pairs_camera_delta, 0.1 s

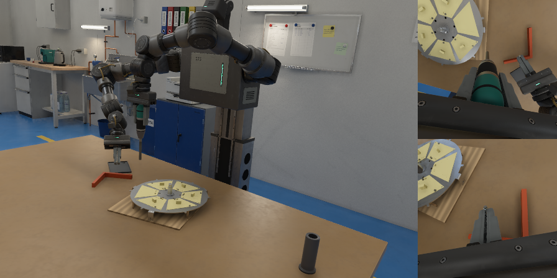R -394 96 1448, 13 85 -50, -98 2 -21, 2. L -267 -70 1327, -8 96 26, -86 -20 47, 36. Base. Camera 1353, 7 -96 -26

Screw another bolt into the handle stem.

R: position x=+49 y=+2 z=-31 rotation rx=-17.3 ry=-11.6 rz=-8.7 grip=-1 | L: position x=-13 y=-5 z=-1 rotation rx=-0.4 ry=+2.5 rz=+0.9 grip=-36 | base forward=+0 left=+0 turn_left=+0.0
